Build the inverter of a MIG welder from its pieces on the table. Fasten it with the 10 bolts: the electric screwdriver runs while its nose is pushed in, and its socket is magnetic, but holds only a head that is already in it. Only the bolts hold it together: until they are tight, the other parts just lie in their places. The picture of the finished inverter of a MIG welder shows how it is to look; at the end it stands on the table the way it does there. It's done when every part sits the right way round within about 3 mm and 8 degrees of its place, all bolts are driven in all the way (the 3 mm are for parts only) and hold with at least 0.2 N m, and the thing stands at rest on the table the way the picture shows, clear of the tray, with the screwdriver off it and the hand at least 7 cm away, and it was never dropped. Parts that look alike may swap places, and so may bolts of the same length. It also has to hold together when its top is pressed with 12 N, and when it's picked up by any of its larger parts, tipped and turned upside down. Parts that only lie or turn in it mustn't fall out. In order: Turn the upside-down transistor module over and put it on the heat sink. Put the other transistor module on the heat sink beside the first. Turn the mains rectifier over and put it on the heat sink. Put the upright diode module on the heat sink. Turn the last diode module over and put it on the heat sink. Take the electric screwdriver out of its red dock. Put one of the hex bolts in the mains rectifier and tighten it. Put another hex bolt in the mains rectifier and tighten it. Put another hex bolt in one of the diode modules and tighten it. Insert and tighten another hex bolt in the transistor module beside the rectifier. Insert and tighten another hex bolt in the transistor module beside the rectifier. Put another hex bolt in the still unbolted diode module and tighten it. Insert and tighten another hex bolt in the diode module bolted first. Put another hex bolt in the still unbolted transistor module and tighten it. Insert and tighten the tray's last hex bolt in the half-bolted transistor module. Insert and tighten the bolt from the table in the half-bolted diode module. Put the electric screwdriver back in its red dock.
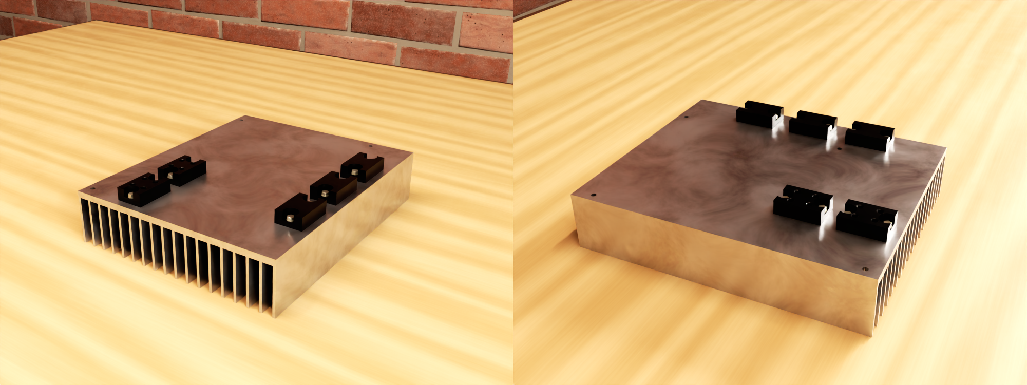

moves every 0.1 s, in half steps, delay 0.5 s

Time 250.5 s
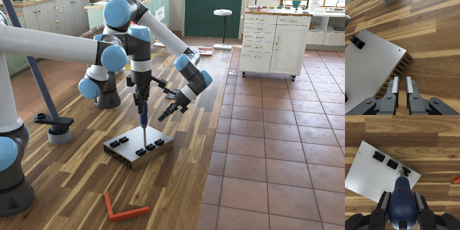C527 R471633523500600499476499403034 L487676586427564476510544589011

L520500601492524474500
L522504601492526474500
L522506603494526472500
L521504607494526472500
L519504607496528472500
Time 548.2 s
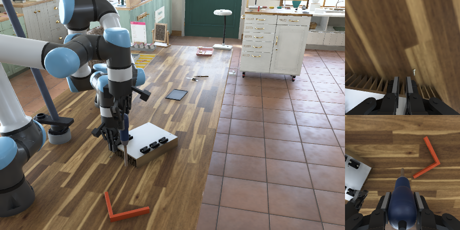C527 R458626481499600499476499403034 L437680528499600499416499554010

hold
hold
hold
hold
hold
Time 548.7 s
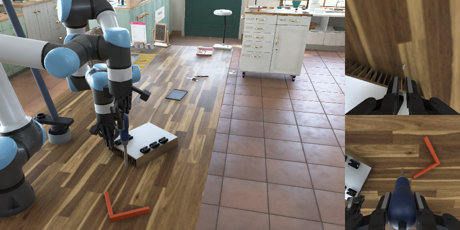C527 R458626481499600499476499403034 L434678531501600503410500543010

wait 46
L500506500
L497524497
L495540495500502500500
L497542495
L499538494
L498528491
L496520491
L495512493
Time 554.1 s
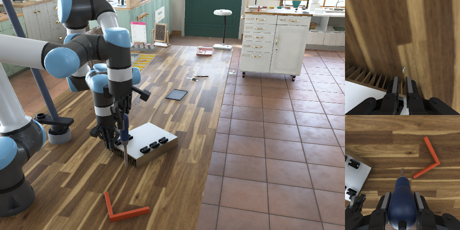C527 R458626481499600499476499403034 L433681531501600503410500543010

L496512499
L498508502
L500506502
L500504500
L500504500
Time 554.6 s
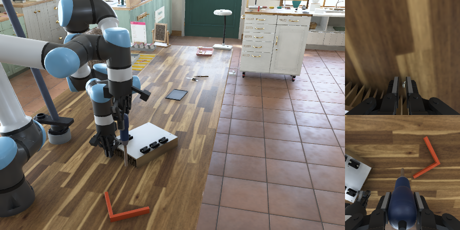C527 R458626481499600499476499403034 L432689529501600503410500544010

L500504500
hold
L502504500
hold
L500506500
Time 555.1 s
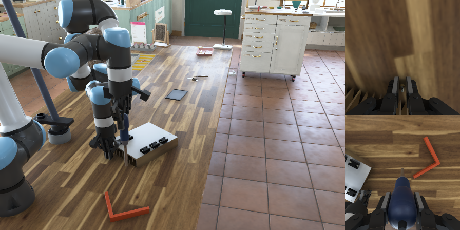C527 R458626481499600499476499403034 L432691529501600503410500544010

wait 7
L500504502
L500502502
hold
L500500502502500498497
hold
L498502500500500500500
hold
L498502500500500500497
hold
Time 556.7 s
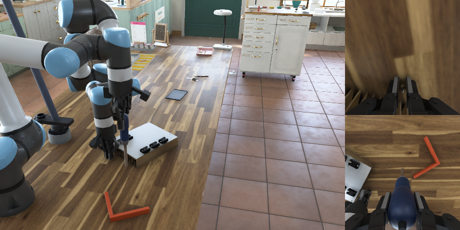C527 R458626481499600499476499403034 L432692529501600502410500544010

hold
hold
hold
hold
hold
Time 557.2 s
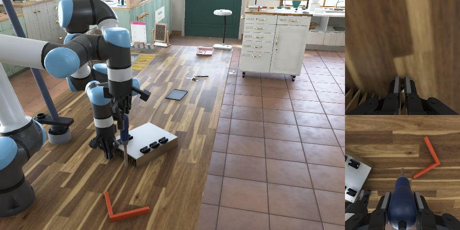C527 R458626481499600499476499403034 L432692529502600503410500544006

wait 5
L500496500
L500488500
L500470500
L500454498498500502500
L503438503493500503500
L506428510485498505500
L507434514474496506500
L511452515465494511500
L514472520454492514500
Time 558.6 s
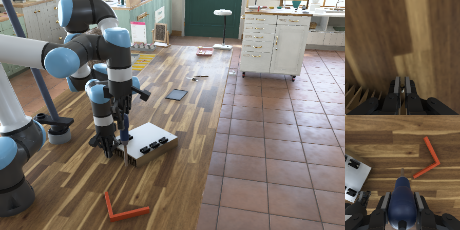C527 R458626481499600499476499403034 L432689529502600503410500544006

L517488526445490518500
L520496531440490521500
L520496531437490523500
L520496529437492523500
L519498527439494523500
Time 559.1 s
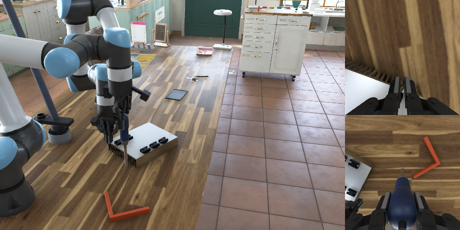C527 R458626481499600499476499403034 L434672532497599484409504541006

L517500522444494522500
L513504517450496520500
L506510508462498516500
L504516499473500512500
L502518492484500509500
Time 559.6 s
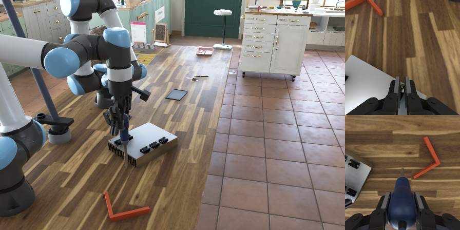C527 R458626481499600499476499403034 L439669540484574434405506530006

L498518489
L498514491495500503500
L499508496
hold
L500500500
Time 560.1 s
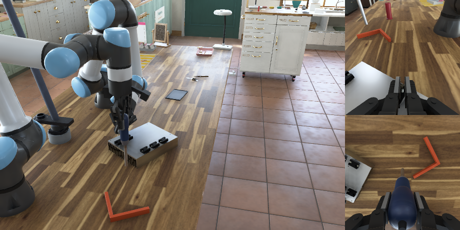C527 R458626481499600499476499403034 L441669544478541411403502525006

hold
hold
hold
hold
hold
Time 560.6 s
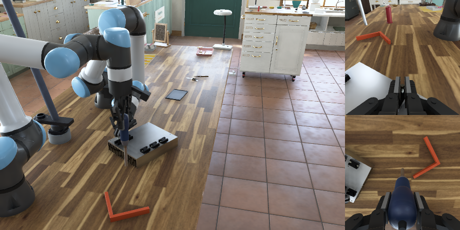C527 R458626481499600499476499403034 L441672542478536410403501524006

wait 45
L499502494
L495506487
L493512486
L494516490
L497514495
L498510498
L500506500
L500504502
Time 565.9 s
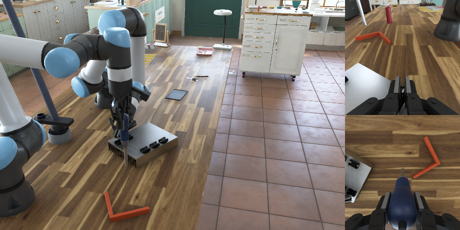C527 R458626481499600499476499403034 L440673541477536410403500524006

L502504500
hold
L500502498
hold
L498502498
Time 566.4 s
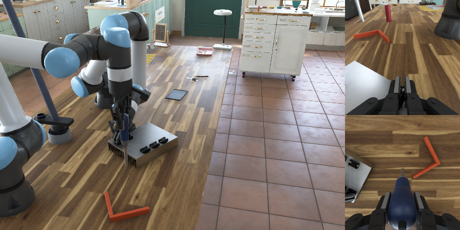C527 R458626481499600499476499403034 L440676540478536410403500524006

L498502500
hold
L500502500
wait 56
L500502500500500500504
R499500506
R495502513
R491502529
R489502549
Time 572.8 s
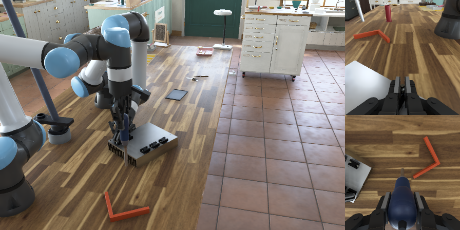C527 R458626481499600499476499403034 L440676540478536409403501524006

R480502569 L501500504
R472504586 L502496511
R470502598 L505484522
R466502603 L509470531502500500534
R466504605502500498500 L515458542
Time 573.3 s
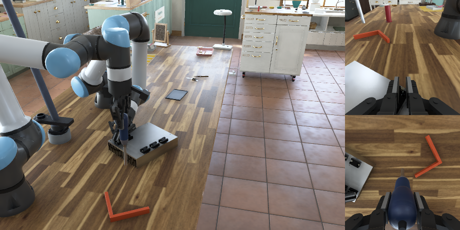C527 R457627484499600499475499403034 L440676540477536409403501524010

R466506605 L519450551
R468506597 L526446555
R472504586 L533446555
R478506571 L535446555504502499500
R486508552 L535448555
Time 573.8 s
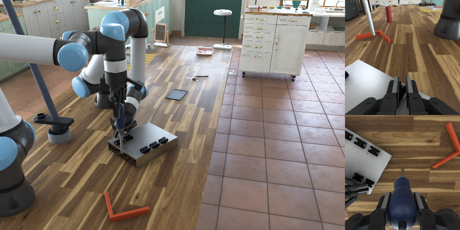C527 R450628508499600498476498403034 L441673544478536409403501524011

R491512539 L537448555506500499500
R494512525 L536446559
R497510512 L533442561507500497500
R499506504 L536442566507500497500
L543450573
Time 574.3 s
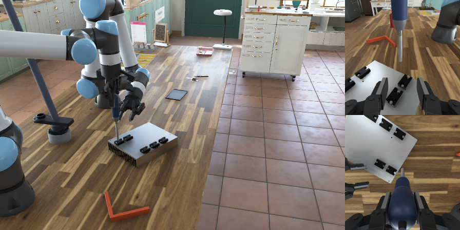C527 R442630532501600499475499403034 L449659558477536409403501524044

L550458579506502499500
L553468584
L552482586
L552494588504504501500
L550498585506504501500
